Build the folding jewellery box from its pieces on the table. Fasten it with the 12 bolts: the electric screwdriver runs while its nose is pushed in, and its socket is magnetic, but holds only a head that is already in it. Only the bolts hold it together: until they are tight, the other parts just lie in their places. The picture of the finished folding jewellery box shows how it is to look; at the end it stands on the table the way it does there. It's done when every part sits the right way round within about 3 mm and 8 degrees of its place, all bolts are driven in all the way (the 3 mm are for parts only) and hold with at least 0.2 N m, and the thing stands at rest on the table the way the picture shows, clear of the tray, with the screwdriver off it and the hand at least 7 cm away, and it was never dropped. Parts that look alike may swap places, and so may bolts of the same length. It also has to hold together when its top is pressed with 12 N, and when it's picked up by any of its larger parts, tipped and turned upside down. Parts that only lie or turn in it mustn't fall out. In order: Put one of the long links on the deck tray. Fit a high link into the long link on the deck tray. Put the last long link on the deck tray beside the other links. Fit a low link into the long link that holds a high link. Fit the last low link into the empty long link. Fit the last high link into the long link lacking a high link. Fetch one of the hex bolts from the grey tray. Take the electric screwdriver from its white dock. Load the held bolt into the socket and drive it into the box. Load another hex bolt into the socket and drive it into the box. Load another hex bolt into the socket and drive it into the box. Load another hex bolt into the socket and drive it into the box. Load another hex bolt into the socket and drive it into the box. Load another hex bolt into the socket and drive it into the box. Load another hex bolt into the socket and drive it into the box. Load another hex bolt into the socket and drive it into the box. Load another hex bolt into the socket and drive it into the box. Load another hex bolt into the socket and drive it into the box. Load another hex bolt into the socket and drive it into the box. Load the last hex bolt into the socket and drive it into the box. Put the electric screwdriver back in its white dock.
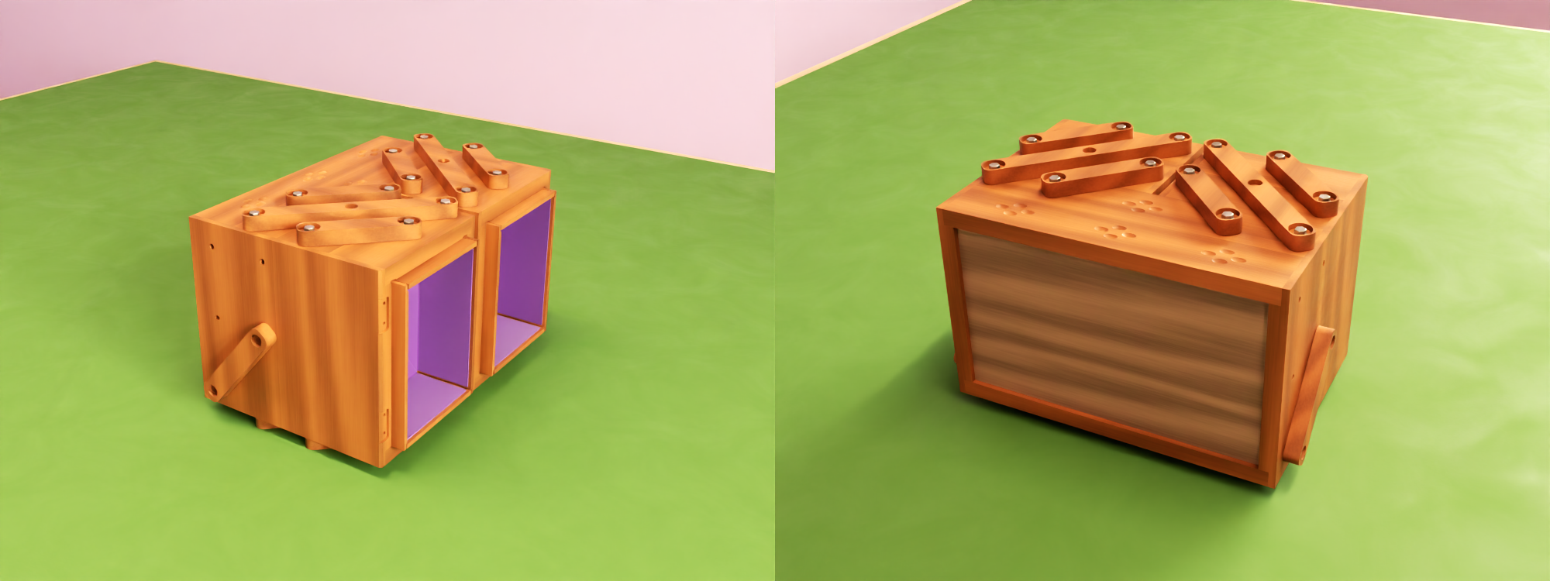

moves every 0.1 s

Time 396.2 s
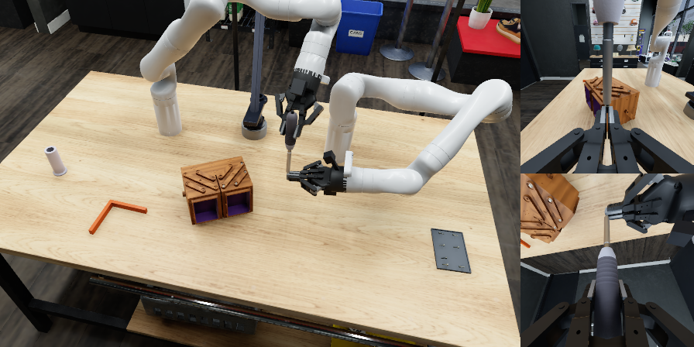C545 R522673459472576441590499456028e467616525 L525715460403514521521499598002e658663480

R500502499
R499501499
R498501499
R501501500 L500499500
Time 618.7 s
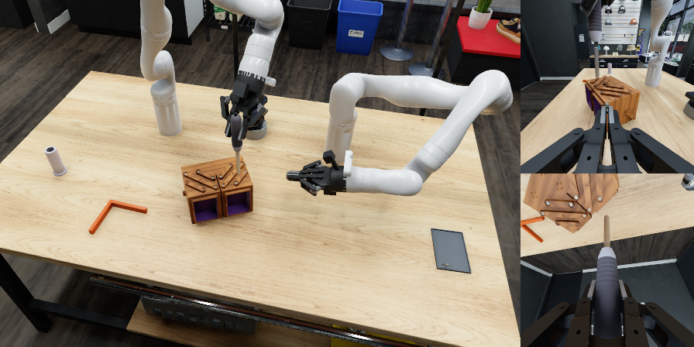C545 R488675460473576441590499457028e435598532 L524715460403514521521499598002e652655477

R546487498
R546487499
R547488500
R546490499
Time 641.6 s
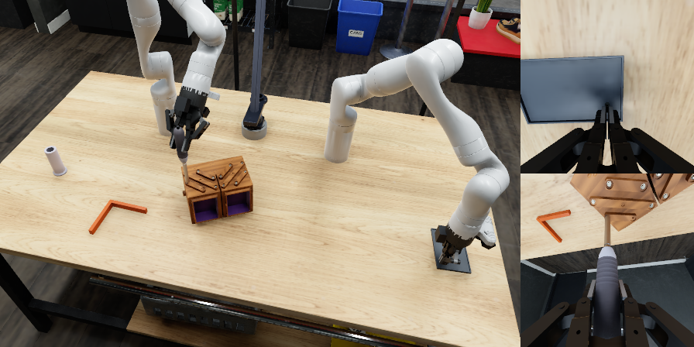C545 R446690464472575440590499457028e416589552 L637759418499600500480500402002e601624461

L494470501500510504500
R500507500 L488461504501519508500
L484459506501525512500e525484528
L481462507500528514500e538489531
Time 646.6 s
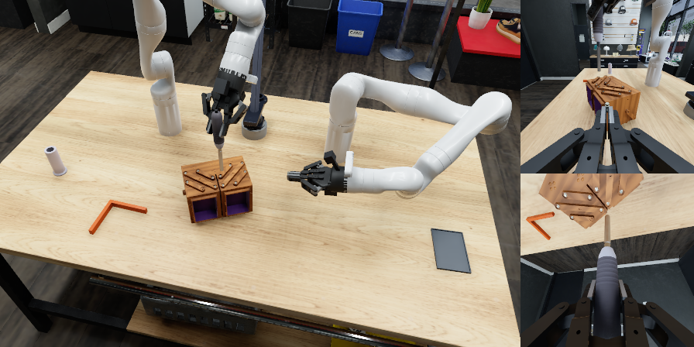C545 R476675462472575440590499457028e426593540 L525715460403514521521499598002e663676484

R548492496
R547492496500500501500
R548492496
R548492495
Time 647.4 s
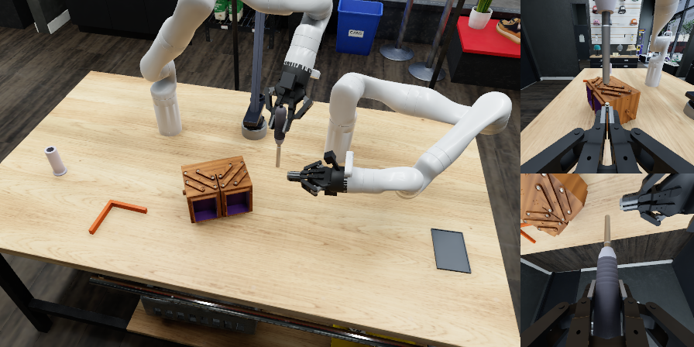C545 R516669459471575441590501457028e461612525 L525715460403514521521499598002e663676484

R525500498
R514501498
R506500499
R502499499
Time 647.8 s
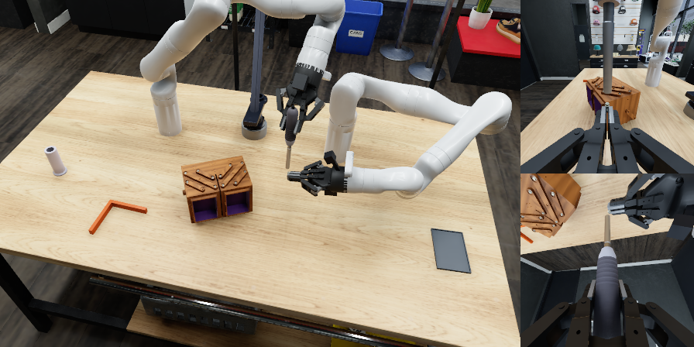C545 R522669459470575440590501456028e469617525 L525715460403514521521499598002e663676484

hold
hold
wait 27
R501501500
R502504500
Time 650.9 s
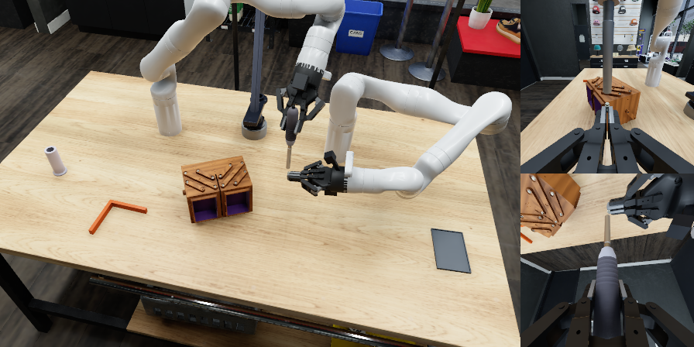C545 R522669459470575440590501457028e469617525 L525715460403514521521499598002e663676484

R502506500
R501506500
R500505500
R499505500
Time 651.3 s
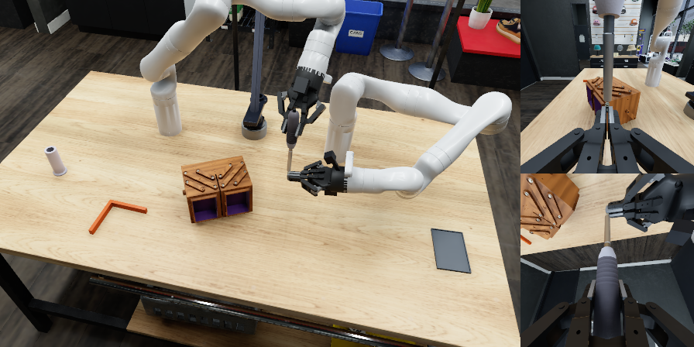C545 R522672459470574440590501457028e470618525 L525715460403514521521499598002e663676484

R499503500
R500501500
R500500500
R499501499
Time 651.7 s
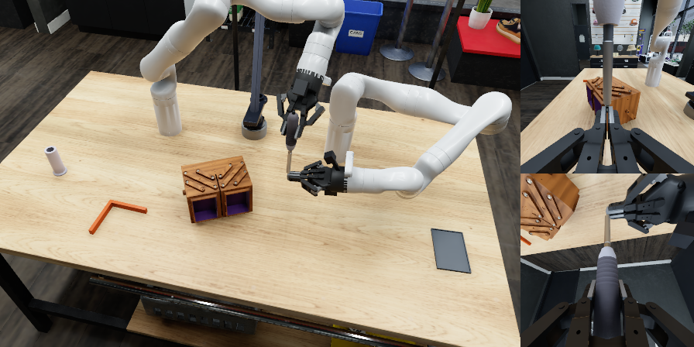C545 R522673459470575440590501457028e469618524 L525715460403514521521499598002e663676484

R500501499
R503501500 L500499500
R502501502
R498501503
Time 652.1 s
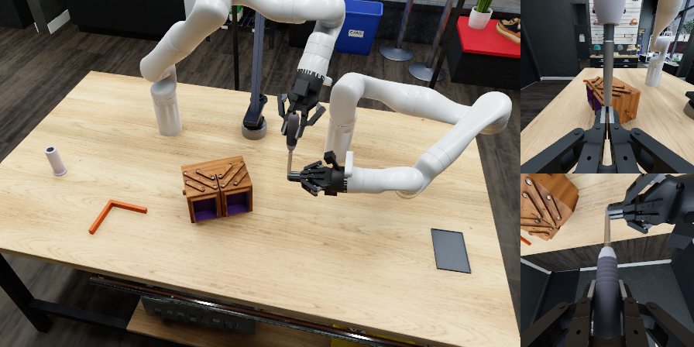C545 R523673459470574440590501456028e470618524 L525715460403514521521499598002e663676484

R497501500
R500501496
R502501498
R501502503
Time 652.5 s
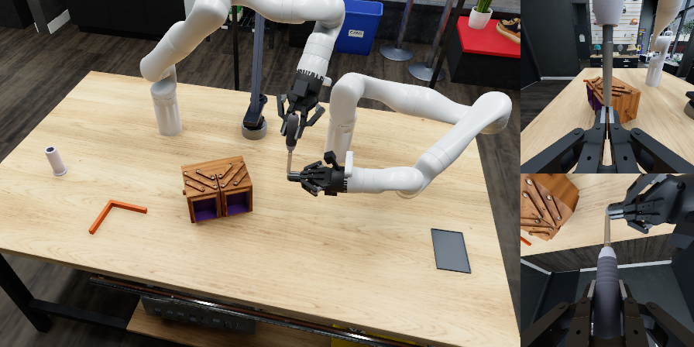C545 R522673458470575441590501456028e469618524 L525715460403514521521499598002e663676484

R499501503
R497501499
R499501497
R502502499
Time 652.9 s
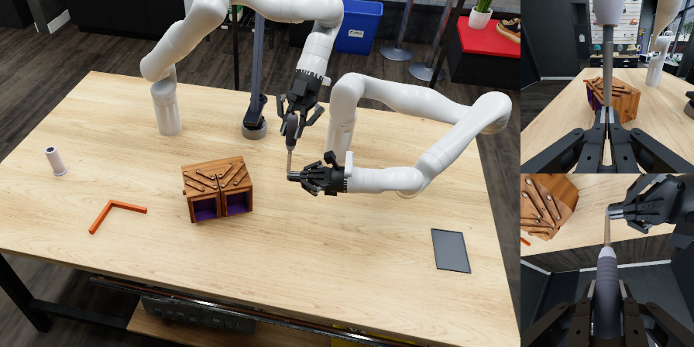C545 R522673458471575441590501457028e469617524 L525715460403514521521499598002e663676484

R502502501
R499502502
R499504500
R501507499
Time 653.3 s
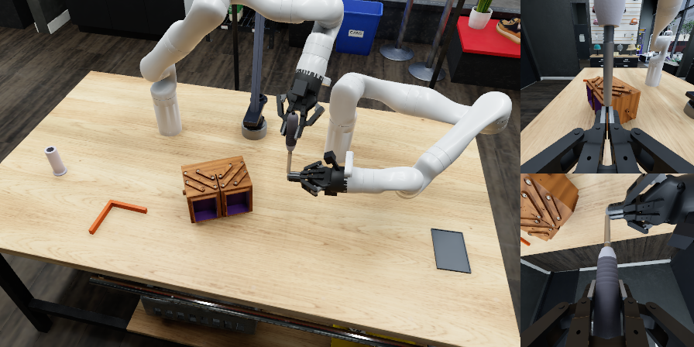C545 R522674459471575440590500457028e469617524 L525715460403514521521499598002e663676484

R503510498
R503512499
R502511500
R502508500
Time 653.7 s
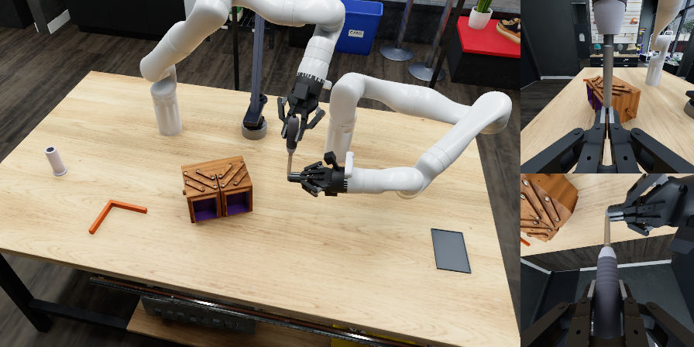C545 R523676458470574440590501456028e470618524 L525715459403515521521499598002e663675484

R502503500
R502499500
R501498501
R500499500
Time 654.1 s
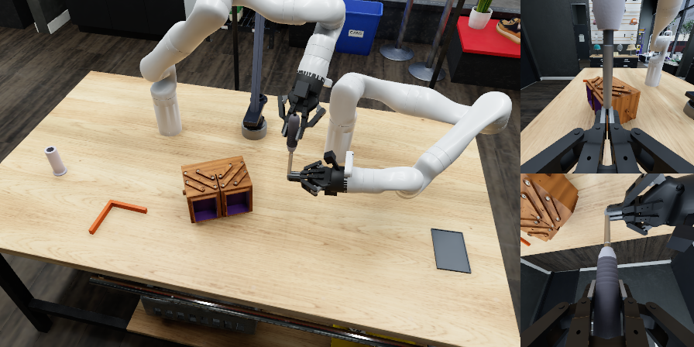C545 R523674459470575440590501457028e470618524 L525715460403514521521499598002e663676483

R500500500
hold
hold
hold
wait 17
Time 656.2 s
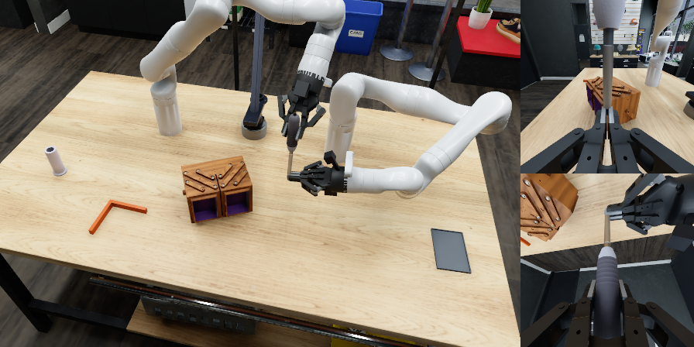C545 R523674458471575440590501457028e470618524 L525715460403514521521499598002e663676484

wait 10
L500500500500500500503
hold
hold
L500499500
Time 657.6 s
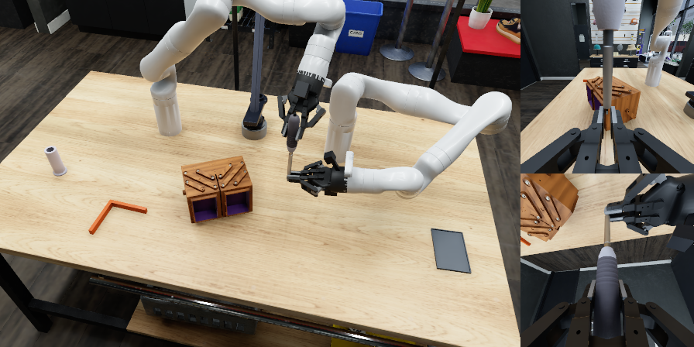C545 R523674458470574440590501457028e470618524 L525715460403514521521499598008e663676484

R499497501 L503499499
R495493501 L508498498
R485492501 L518496495
R471494500e468480498 L528493492
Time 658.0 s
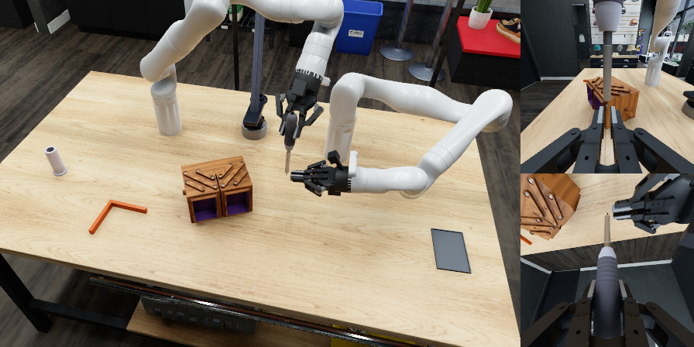C545 R520673459470574440590501457028e467616525 L529714459403514521521499598008e665674486

R460500500 L537488491
R454504500 L542483492
R452505501 L544480491
R451505500501500499500 L544479489
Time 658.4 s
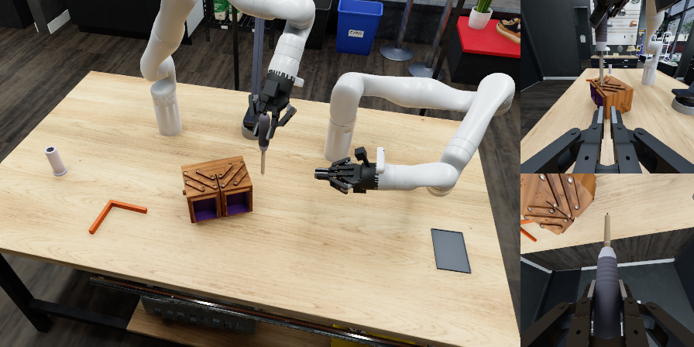C545 R501674458471574440590500457028e449605526 L546707455403514520521499598008e668668497

R450508498 L542480489
R450509498 L539481491
R450509498 L532485493
R450507499 L521490495
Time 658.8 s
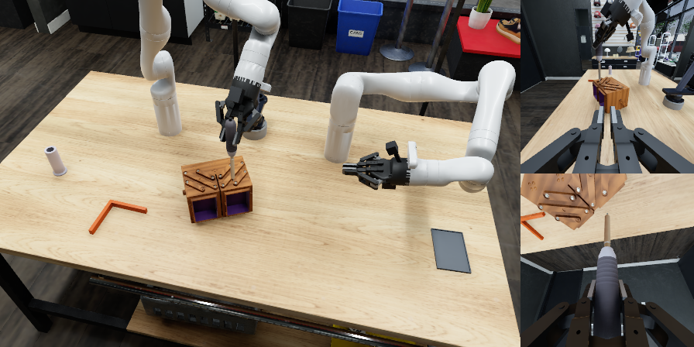C545 R479679457471575440590500457028e432597532 L563699452403514520521500598008e670663504

R452508500 L511494497
R457509501
R468510500
R482510500
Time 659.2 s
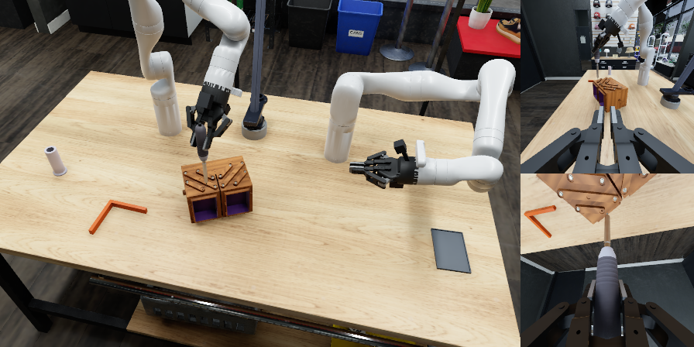C545 R461683457471575440590500457028e421592540 L566697451403514521521499598008e670663504

R494508500
R499503500
hold
hold
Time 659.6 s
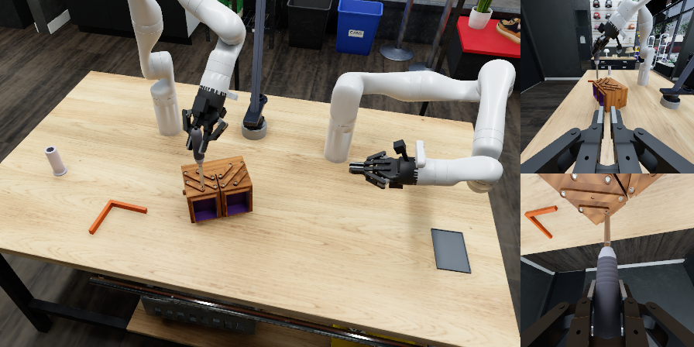C545 R460685457471575440590500457028e421592540 L566697451403514521521499598008e669663504

hold
R500500500
hold
hold
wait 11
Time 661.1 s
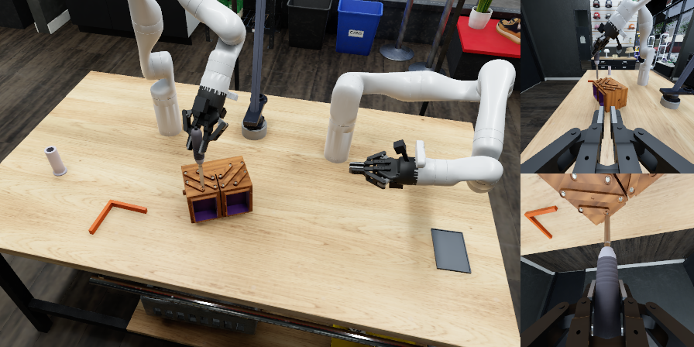C545 R460685457471575440590500457028e421593540 L566697451403514521521499598008e670663504

R500500501
R498502502
R498504502
R499503500
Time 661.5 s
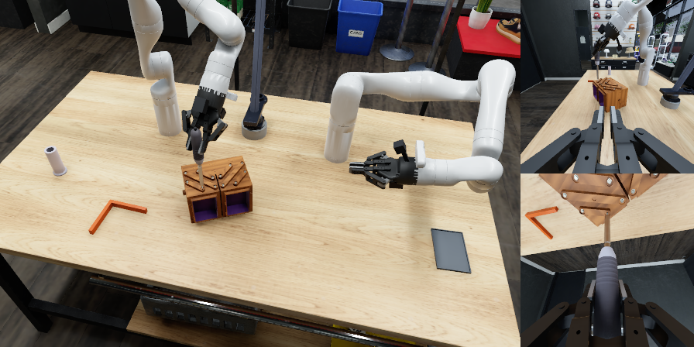C545 R459686457471575440590500457028e421592540 L566697451403514521521499598008e670663504

R500502500
R500502500
R500502500
R500501499
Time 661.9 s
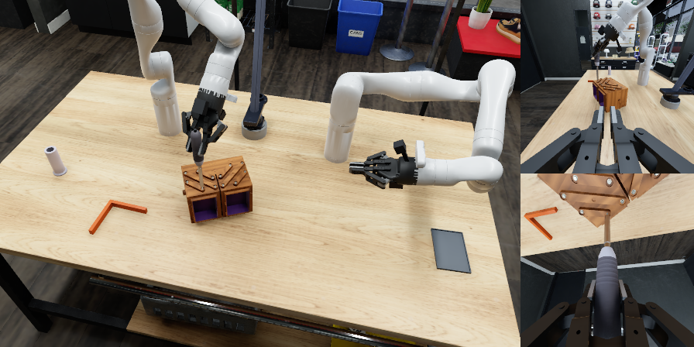C545 R459687457471575440590500457028e421593539 L566697451403514521521499598008e669663504

hold
R501500500
hold
R499500501
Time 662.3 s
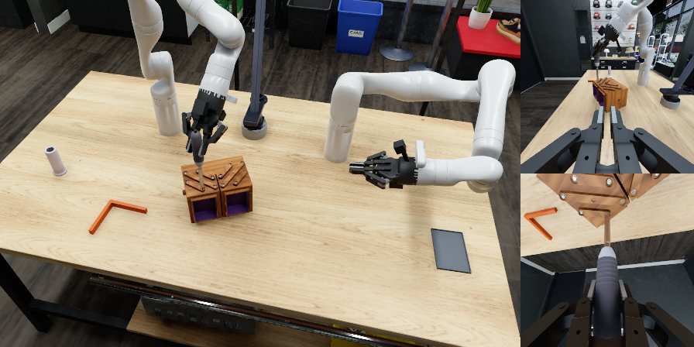C545 R459688457471575440590500457028e421593539 L566697451403514521521499598008e669663504

hold
R499499499
R500499498
R501500500
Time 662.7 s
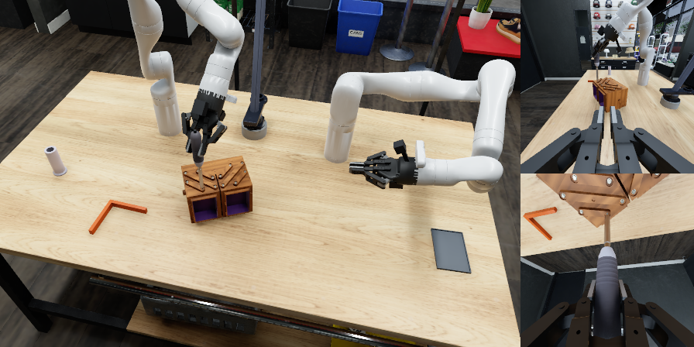C545 R459688457471575441590500457028e421593539 L566697451403514521521499598008e670663504

R501501501
R500502501
hold
hold
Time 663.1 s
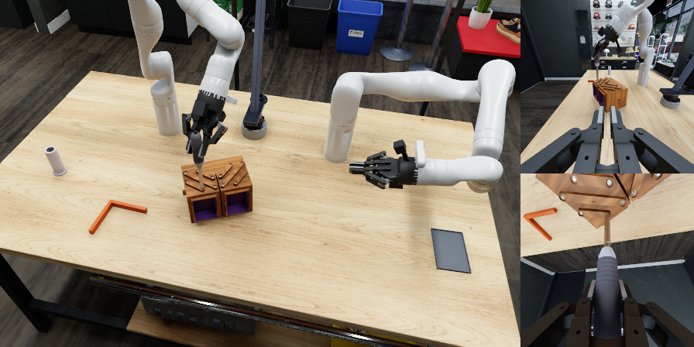C545 R459689457471575440590500457028e421593539 L566697451403514521521499598008e669663504

R500499500
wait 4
R500501500
R500504501
R500506501
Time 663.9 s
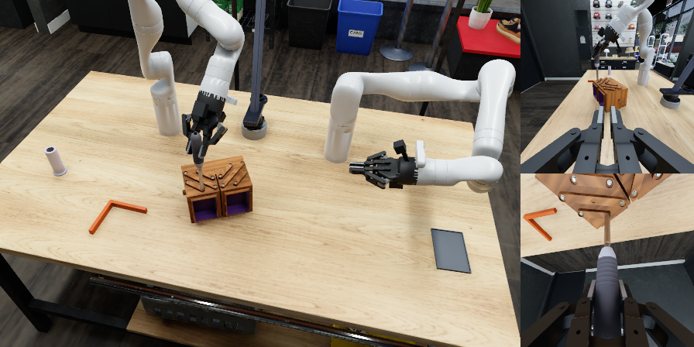C545 R459689457471575440590500457028e421593539 L566697451403514521521499598008e669663504

R500507501
R500508501
R500507501
R500507500
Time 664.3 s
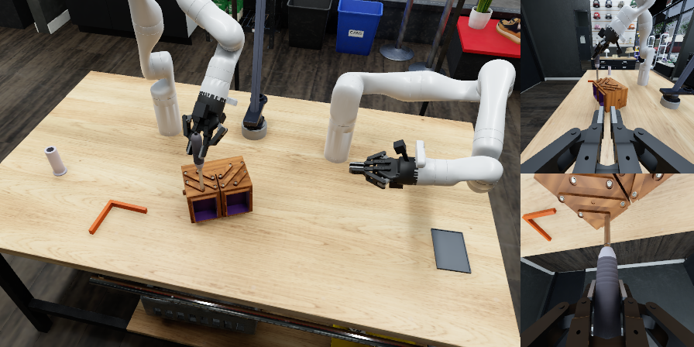C545 R459690457471574440590500457028e422593538 L566697451403514521521499598008e669663504

R500507500
R500507500
hold
hold
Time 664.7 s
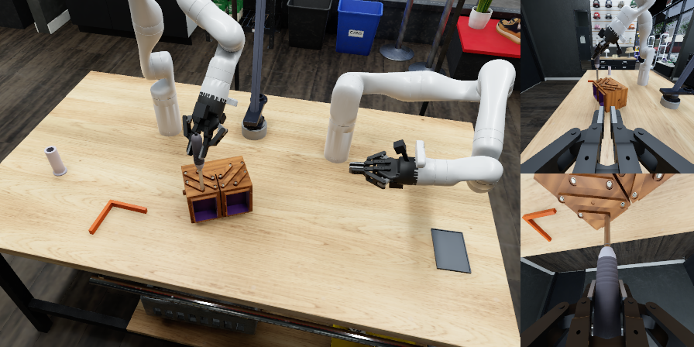C545 R459690457471574440590501457028e422593538 L566697451403514521521499598008e669663504

hold
R500507501
hold
R500507501
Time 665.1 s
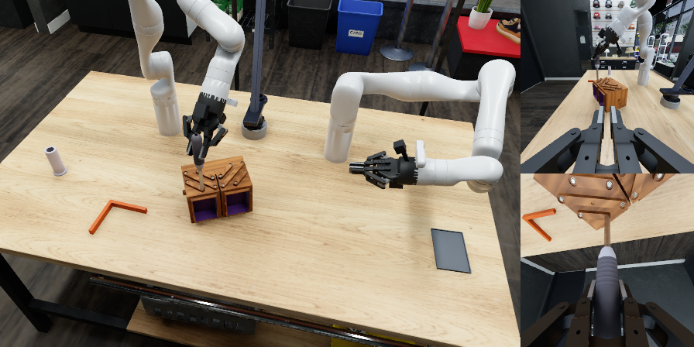C545 R459690457471574440590500457028e422593538 L566697451403514521521499598008e669663504

hold
R500508501
hold
hold
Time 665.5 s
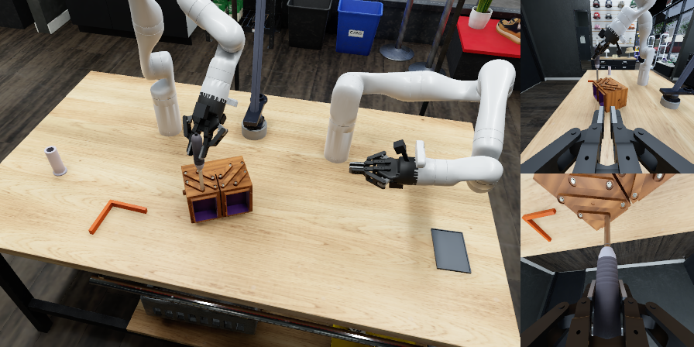C545 R459691457471574440590500457028e422593538 L566697451403514521521499598008e669663504

hold
hold
hold
hold
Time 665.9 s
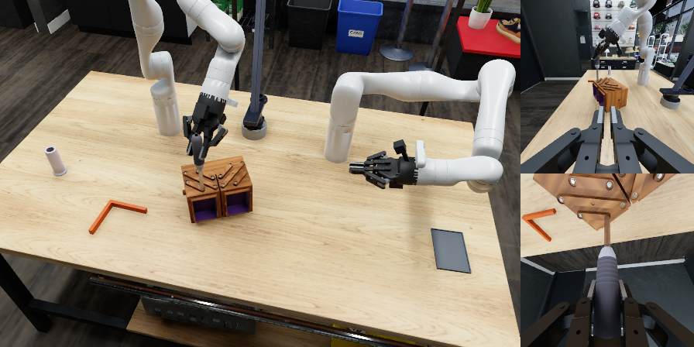C545 R459691457471574440590500457028e422593538 L566697451403514521521499598008e669663504

R500508501
hold
hold
R500508501
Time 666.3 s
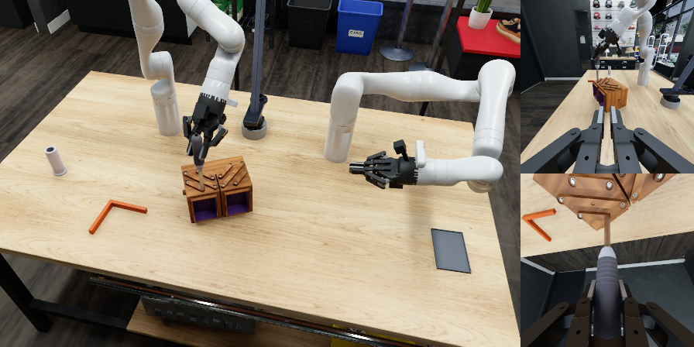C545 R459691457471574440590500457028e422593538 L566697451403514521521499598008e669663504

hold
R500509501
hold
hold
